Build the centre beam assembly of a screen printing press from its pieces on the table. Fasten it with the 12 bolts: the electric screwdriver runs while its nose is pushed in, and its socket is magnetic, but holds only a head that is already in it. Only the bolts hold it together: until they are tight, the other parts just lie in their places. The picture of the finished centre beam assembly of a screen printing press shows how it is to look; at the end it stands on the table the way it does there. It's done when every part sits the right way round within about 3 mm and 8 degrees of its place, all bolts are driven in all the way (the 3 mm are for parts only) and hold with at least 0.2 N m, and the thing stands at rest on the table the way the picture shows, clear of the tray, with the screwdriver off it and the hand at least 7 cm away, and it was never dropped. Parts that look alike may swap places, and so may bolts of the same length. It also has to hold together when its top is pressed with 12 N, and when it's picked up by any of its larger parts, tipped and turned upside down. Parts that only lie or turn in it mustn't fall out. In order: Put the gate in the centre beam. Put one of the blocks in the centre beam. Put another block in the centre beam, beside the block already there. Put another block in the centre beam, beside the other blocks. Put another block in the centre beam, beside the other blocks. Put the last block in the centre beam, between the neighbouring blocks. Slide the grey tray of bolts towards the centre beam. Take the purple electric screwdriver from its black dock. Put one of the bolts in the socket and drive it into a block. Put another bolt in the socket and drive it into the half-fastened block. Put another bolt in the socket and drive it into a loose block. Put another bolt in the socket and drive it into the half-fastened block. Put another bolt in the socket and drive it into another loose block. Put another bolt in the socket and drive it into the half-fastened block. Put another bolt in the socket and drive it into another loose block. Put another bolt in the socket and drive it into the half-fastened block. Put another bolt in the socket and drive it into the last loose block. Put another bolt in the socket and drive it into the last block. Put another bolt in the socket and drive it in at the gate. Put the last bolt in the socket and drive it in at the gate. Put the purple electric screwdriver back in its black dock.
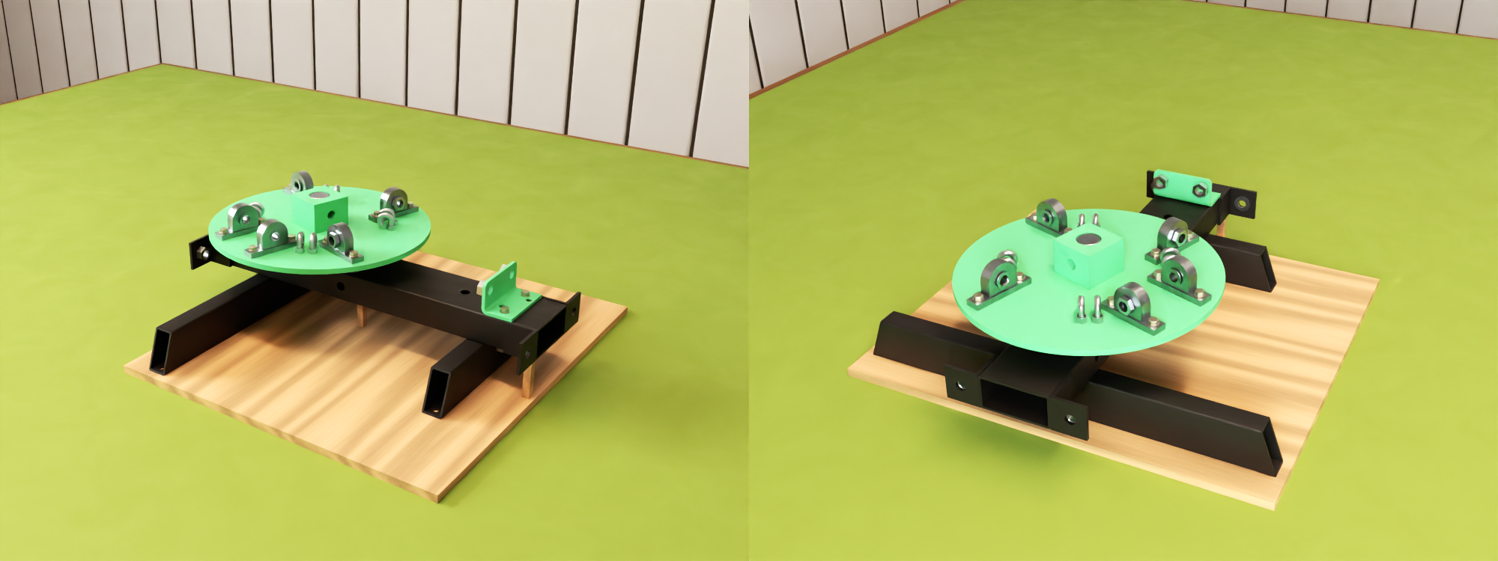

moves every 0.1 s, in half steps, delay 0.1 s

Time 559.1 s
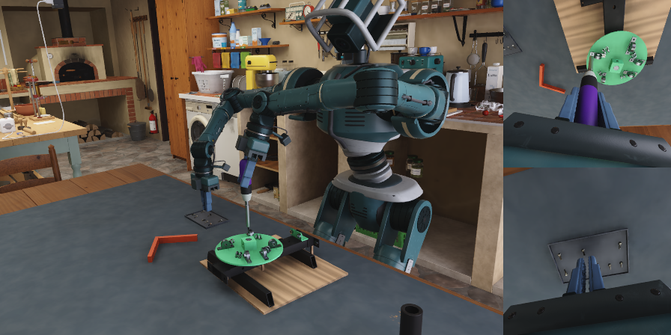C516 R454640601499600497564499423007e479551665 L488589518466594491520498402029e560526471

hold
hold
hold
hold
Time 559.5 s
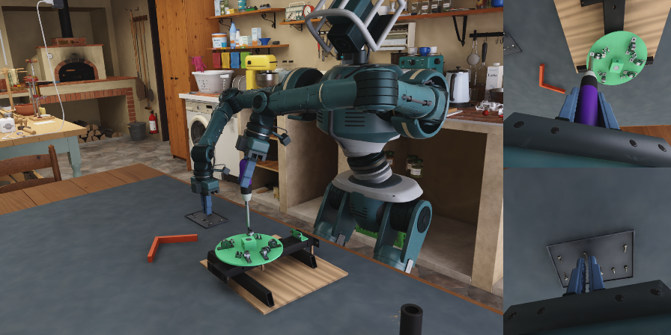C516 R454642601498600498564499423007e478551664 L488589518466594491520498402029e560526471

R500500500
hold
hold
hold
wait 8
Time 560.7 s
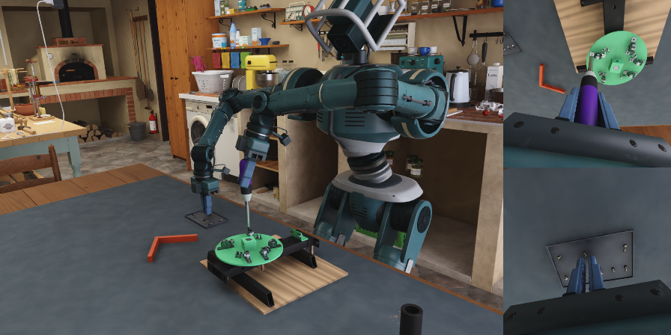C516 R454642601498600498564499423007e478552664 L488589518466594491520498402029e560526471

hold
hold
hold
hold
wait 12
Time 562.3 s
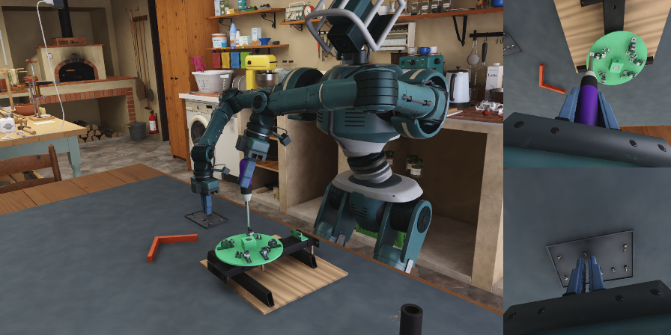C516 R454642601498600498564499423007e478552664 L488589518466594491520498402029e560526471

hold
hold
hold
hold
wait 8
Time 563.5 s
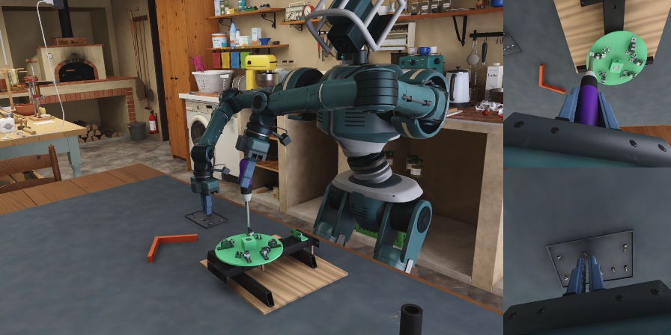C516 R454642601498600498564499423007e478552664 L488589518466594491520498402029e560526471

hold
hold
hold
hold
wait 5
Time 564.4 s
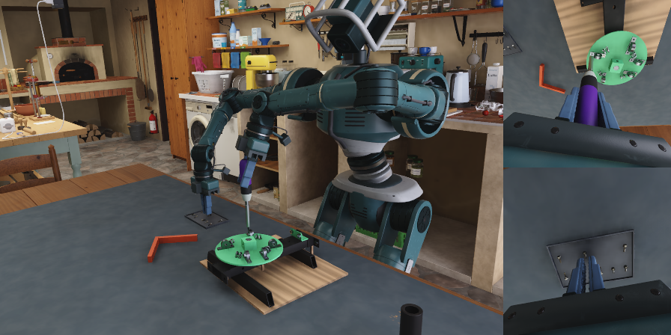C516 R454642601498600498564499423007e478552664 L488589518466594491520498402029e560526471

hold
hold
hold
hold
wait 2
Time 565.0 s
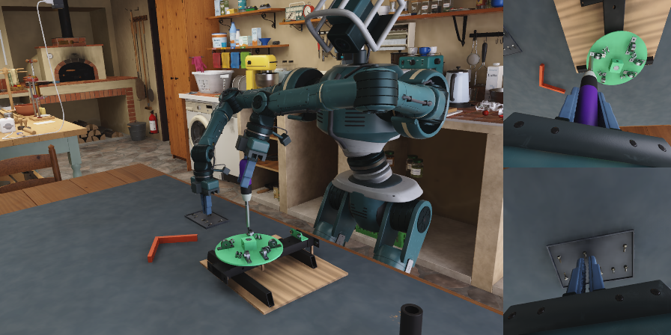C516 R454642601498600498564499423007e478552664 L488589518466594491520498402029e560526471

hold
hold
hold
hold
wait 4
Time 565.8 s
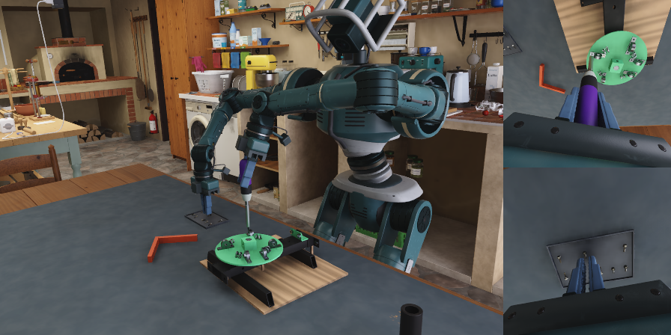C516 R454642601498600498564499423007e478552664 L488589518466594491520498402029e560526471

hold
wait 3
R500504500500504500500 L500502500
R500508500500506500500 L500508500
R499514501500506500500 L500510500
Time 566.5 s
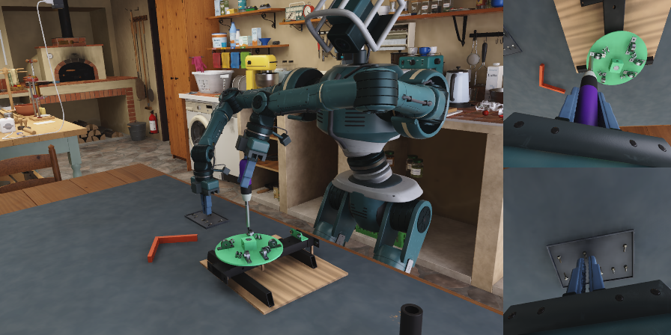C516 R454642601498600498563499423007e478552664 L488589518466594491520498402029e560526471

R499516501499504501500 L501510499
R499512501 L500506500
R500508500 L500504500
R500504500 L501502501
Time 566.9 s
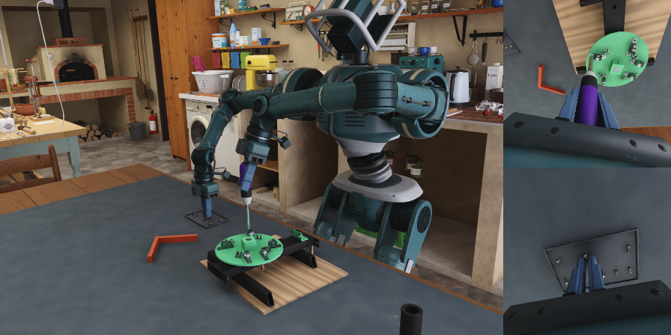C516 R453645602498600497561499421007e478552663 L488591517466594491520498402029e560527471

hold
L500504500
hold
L500500500
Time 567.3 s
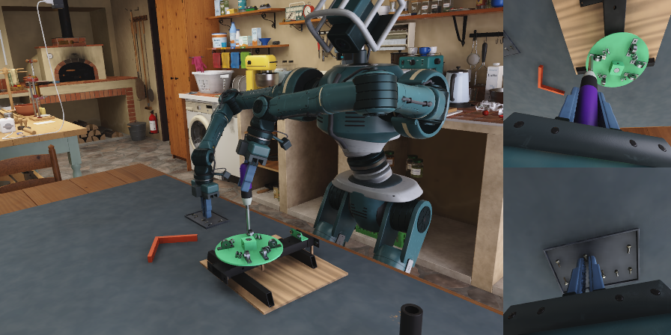C516 R453645602498600497561499421007e477553663 L488592518466594491520498402029e560527471

L500500500
R500502500500500500493
hold
hold
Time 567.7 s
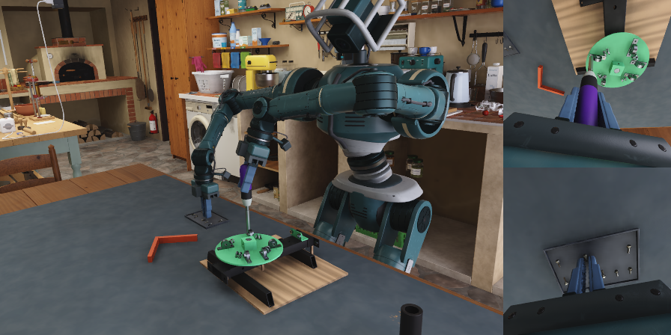C516 R453645602498600497561499421007e477553663 L488593517466594491520498402029e560527471

hold
hold
hold
hold
hold
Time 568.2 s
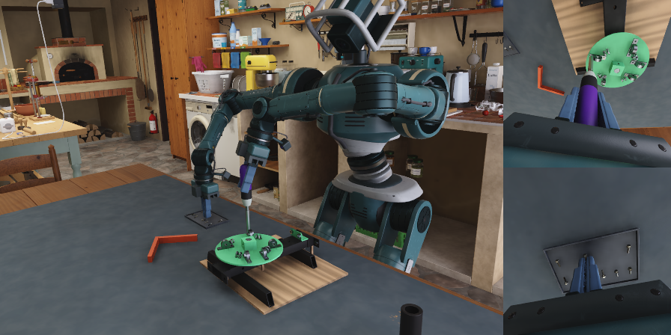C516 R453645602498600497561499421002e477553663 L488592517466594491520498402029e560527471

hold
L500498500
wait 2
R501500501
R501492501 L500500500
R503480497500502497500 L500502500
R511460488495508493500 L500504500
R520446478492516485500 L501506501
